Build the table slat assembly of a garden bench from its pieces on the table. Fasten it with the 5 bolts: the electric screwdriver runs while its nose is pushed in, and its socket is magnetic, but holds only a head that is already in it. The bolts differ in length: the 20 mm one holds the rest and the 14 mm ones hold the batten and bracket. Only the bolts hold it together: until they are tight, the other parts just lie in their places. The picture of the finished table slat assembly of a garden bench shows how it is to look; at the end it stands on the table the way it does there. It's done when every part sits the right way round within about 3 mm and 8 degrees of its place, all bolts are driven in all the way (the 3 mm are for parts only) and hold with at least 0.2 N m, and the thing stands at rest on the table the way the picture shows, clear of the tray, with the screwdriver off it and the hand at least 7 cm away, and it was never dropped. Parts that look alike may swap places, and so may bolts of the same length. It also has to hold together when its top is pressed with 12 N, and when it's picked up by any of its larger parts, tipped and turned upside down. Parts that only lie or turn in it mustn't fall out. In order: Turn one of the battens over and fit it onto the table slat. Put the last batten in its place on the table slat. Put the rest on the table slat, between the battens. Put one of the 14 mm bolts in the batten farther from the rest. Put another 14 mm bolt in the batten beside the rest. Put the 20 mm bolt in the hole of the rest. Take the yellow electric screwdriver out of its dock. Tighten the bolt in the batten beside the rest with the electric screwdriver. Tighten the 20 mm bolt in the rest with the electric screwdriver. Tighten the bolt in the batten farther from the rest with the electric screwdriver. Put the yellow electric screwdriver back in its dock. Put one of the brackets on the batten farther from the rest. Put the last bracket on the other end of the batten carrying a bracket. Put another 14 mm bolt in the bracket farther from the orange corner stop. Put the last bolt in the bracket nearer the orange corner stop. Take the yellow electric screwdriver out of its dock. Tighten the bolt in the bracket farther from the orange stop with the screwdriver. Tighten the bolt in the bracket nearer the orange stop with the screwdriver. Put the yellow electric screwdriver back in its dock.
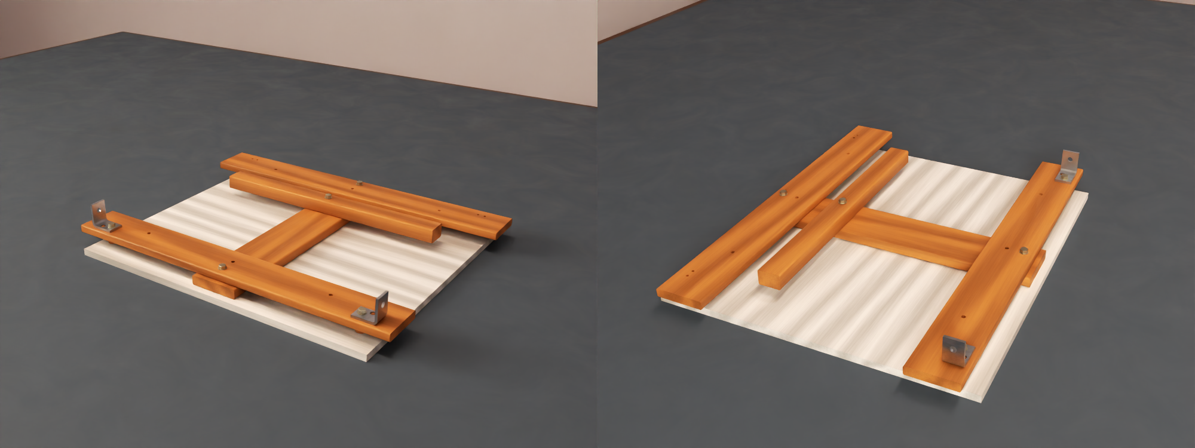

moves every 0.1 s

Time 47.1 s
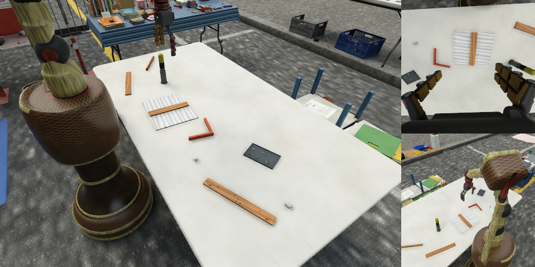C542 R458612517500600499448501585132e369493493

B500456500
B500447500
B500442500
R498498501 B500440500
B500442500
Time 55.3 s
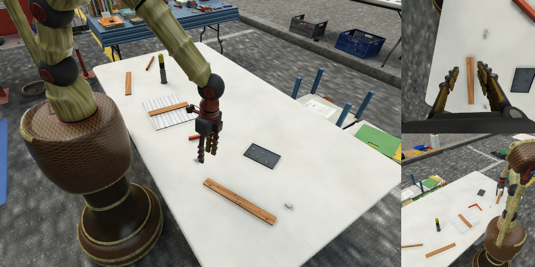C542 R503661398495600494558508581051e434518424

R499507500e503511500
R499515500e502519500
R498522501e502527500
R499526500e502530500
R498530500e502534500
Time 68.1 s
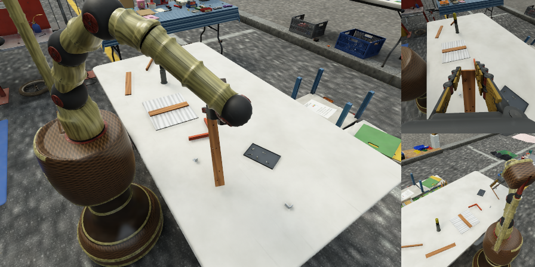C542 R508629426483552584598500520038e434546411

R500487523529518504500
R500489522527517502500
R500490519523514500500
R499493513515510499500
R499496507509506500500
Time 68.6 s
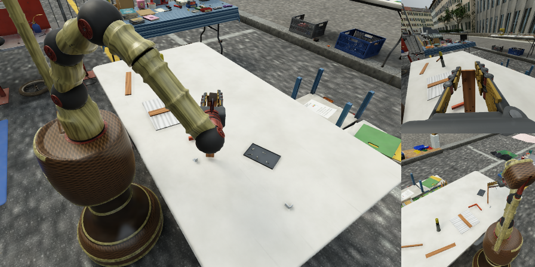C542 R508624436507512599600500493038e433548408

hold
hold
hold
R498498501
hold
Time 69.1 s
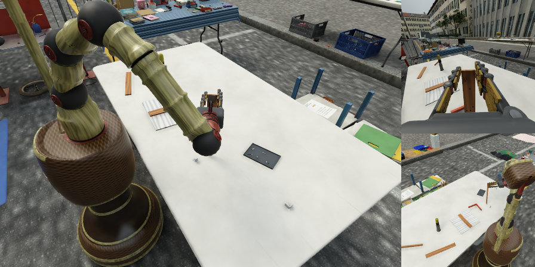C542 R509624437509509599600501491038e433548408

hold
hold
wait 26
R498500501
R498502501
R499503501
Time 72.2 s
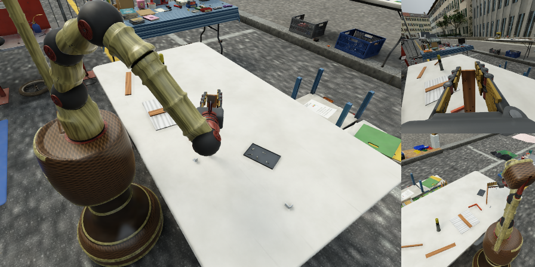C542 R508625437509509599600501491038e433549408

R499503500
R498503500
R498502500
R498501501
R499501501
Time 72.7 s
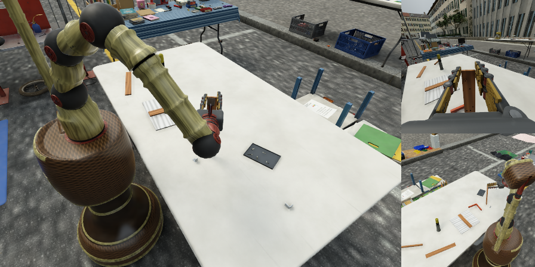C542 R508627437509509599600501491038e434550407

R499502501
R498498500
hold
hold
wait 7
R499498500
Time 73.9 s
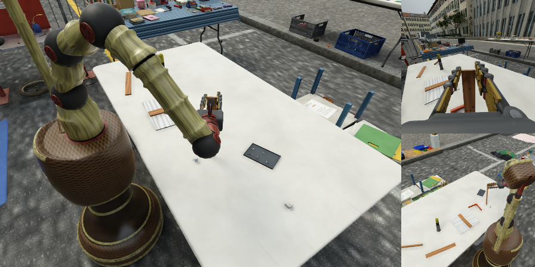C542 R508627437509509599600501491038e434550407

R499498496
R498499489499500500500
R495500478498500500500
R494501469497500500500
R494503463496500500500
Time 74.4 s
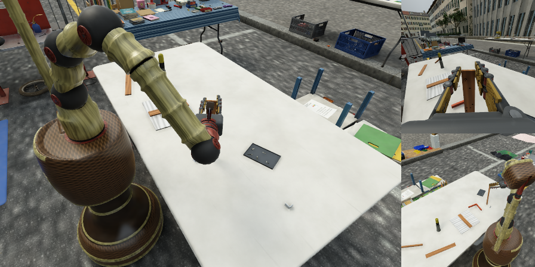C542 R507627428509511599600500491038e433551403

R494505462495500501500
R493507462495500501500
R493508462494500501500
R493511460493500501500
R493515458491500501500
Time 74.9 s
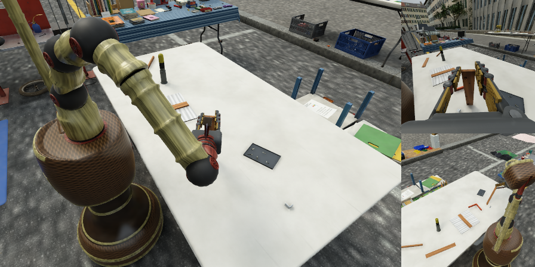C542 R505630407509518598600500491038e432555394

R493519456490500502500
R494522456489500502500
R494526458489500501500
R494529461489500501500
R494532465489500501500
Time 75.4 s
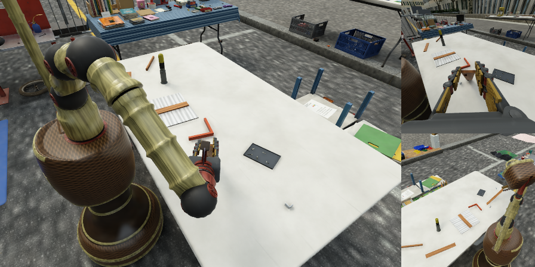C542 R503641384508535593600501491038e432562383

R494535467489501501500
R495538470489501501500
R495539472489500501500
R496540473487500501500
R496542476485500501500
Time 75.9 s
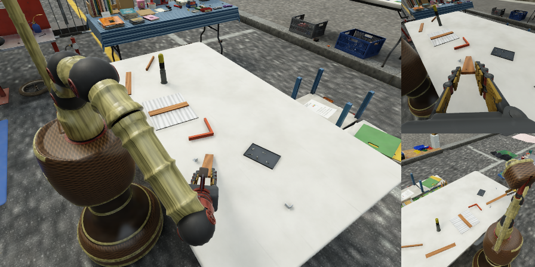C542 R501661367508552585600501491038e433571376

R497542482481500502500
R498541486476500502500
R498539491471500502500
R498537494468500503500
R498533497468500503500
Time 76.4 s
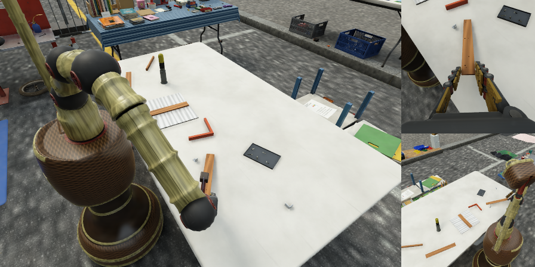C542 R500682361505582557600501490038e433567382

R499529499471499503500
R500523499478499502500
R500519500485500501500
R499515500492500500500
R498511501
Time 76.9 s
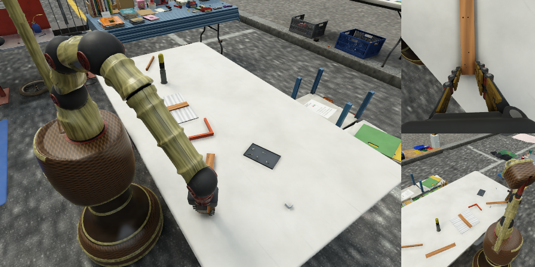C542 R500695360502596527600501490038e434562392

R498506500499500500500
R498503501
hold
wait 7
R499499501500500500515
R499499500500500500509
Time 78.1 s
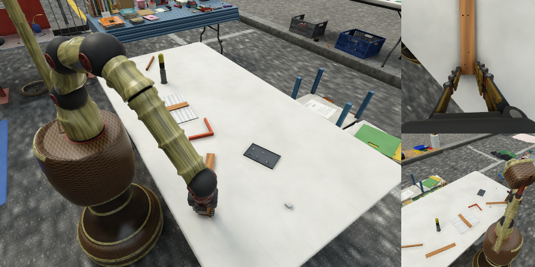C542 R500697360502597526600501490038e435562392

hold
hold
hold
R499498500
hold
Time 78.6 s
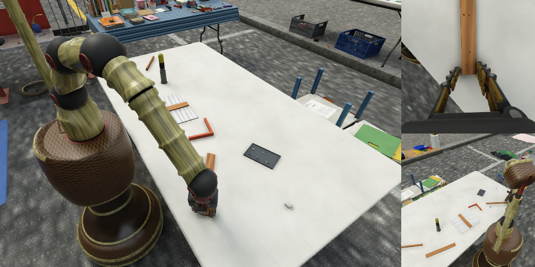C542 R500697360502597526600501490047e435563392

R499496501
R499492501
R499486500
R499481500
R498481500
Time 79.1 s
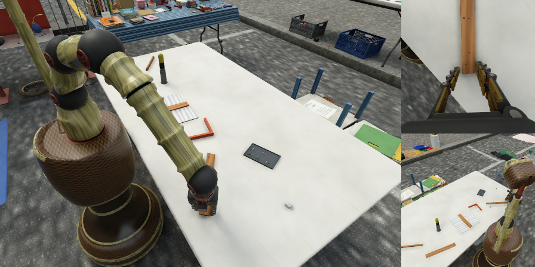C542 R500693360502597526600501490047e434560393

R498487501
R498493500
hold
hold
hold
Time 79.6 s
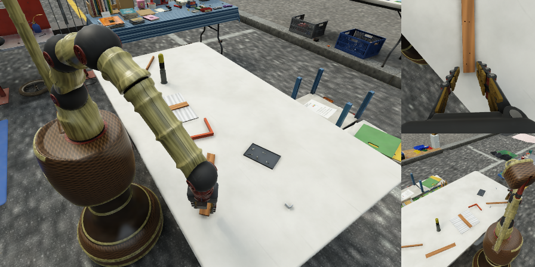C542 R500690360502597526600501490047e433558394

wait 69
R500498503500500500504
R500497507499500501500
R501496517497499503500
R502495529495499505500
R504494538493499507500
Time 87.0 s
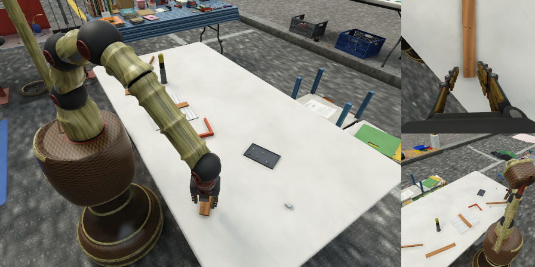C542 R501689367498598522599504491051e434556399

R505494543492499509500
R505493545492499510500
R505494546492499510500
R505495542493499508500
R504499537494499507500
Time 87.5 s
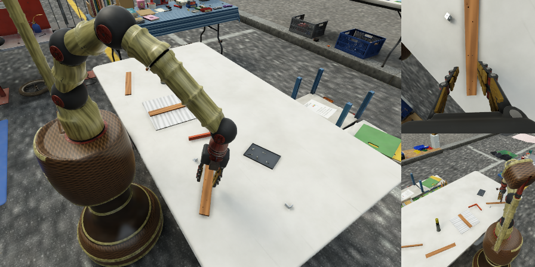C542 R504687390482598507598519491051e440553416

R502505527496500506500
R501511516497500503500
R500512506499500501500
R499507502
R499502501
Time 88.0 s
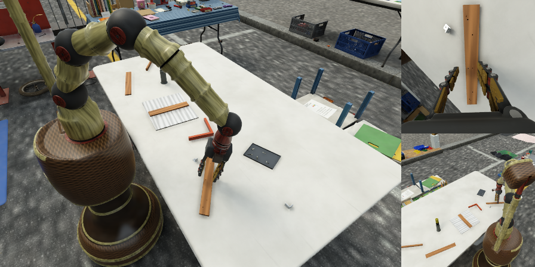C542 R505692398476597502596524490051e445556420

hold
hold
hold
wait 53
R499499500500500500494
R499500499
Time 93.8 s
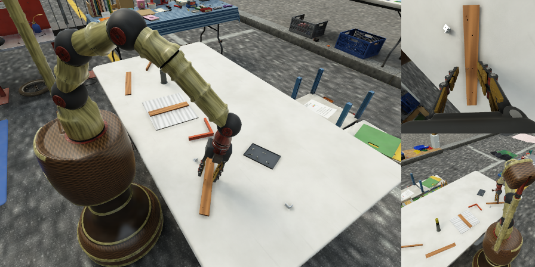C542 R505692398476597503597524490051e445557420

R499502499500501500500
R500503499500501500504
R500503499500501500500
R500503498
R500503498500501500500
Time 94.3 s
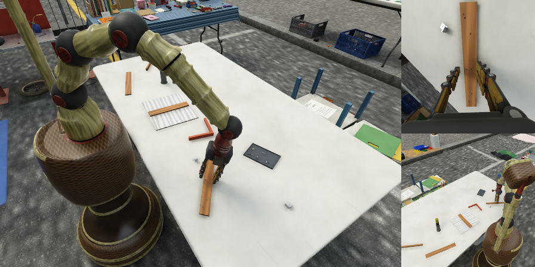C542 R506694397476597503596524489045e446558419

R500503498
R500503498
R500503499
R499503499500501500500
R499503500
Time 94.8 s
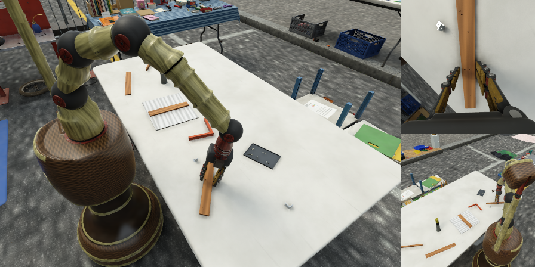C542 R506697396475597503596525488045e448560419

R499502500
R499502500
R499498500
R498498500
hold
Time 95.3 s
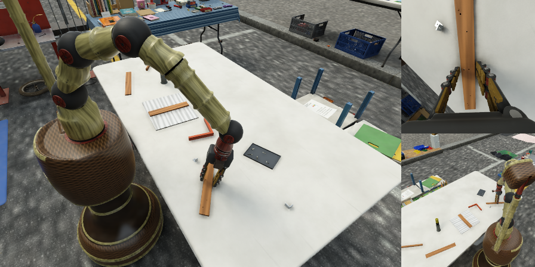C542 R506697396476597503596525487045e448561418

hold
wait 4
R498498500500500500487
hold
hold
hold
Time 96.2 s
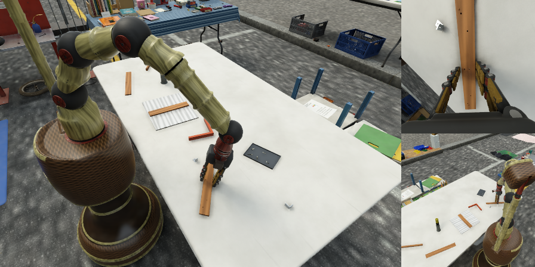C542 R506697396475597503596525487039e448561418

hold
hold
hold
R499498501500500499493
R499498501500500499504
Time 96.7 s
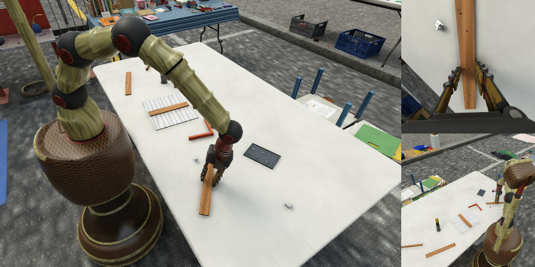C542 R506697396476597503596524488038e448561418

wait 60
R499498500
R499494500
R498490503
R495485511499499500500
R490483521499497499500
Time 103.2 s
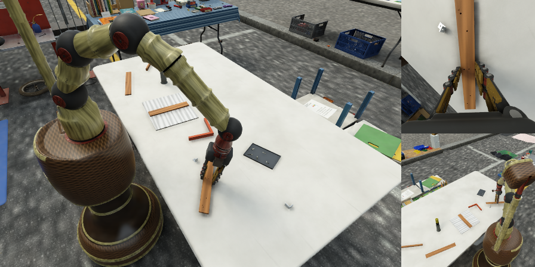C542 R506695398476597503596524488038e446558420

R486483534500495498500
R482487543500495498500
R480489547500494498500
R480490547501494498500
R480489548501494498500
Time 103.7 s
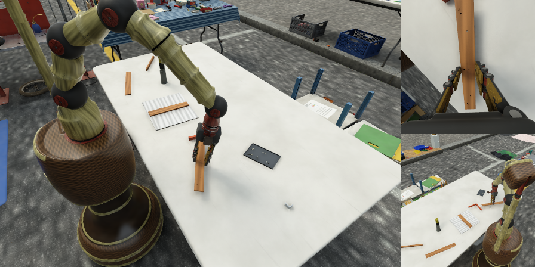C542 R497688419480598500598520497038e436547432

R480490548501494498500
R481490548501494498500
R481490548501494498500
R480490548501494498500
R479490548501494498500
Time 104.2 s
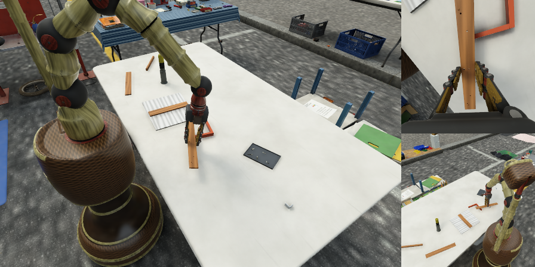C542 R487684444484599498598516509038e426539445

R477491546502494498500
R474493544502494498500
R470497541502494498500
R466499540501494498500
R464500539501495498500
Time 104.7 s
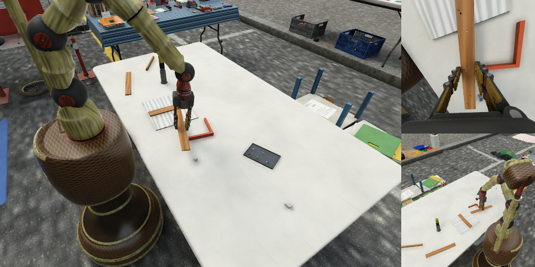C542 R472682467489599497597511520038e414534455

R464500539502494498500
R464500538502494498500
R464500538502494498500
R464500538502494498500
R464501538502494499500
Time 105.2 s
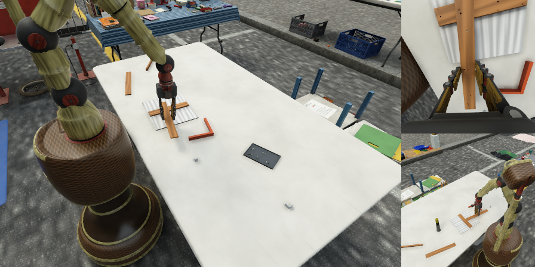C542 R453683487494600497595506531038e401530461

R464500538502494499500
R464500537502494499500
R464499537502494499500
R466500536502495499500
R472503531503495499500
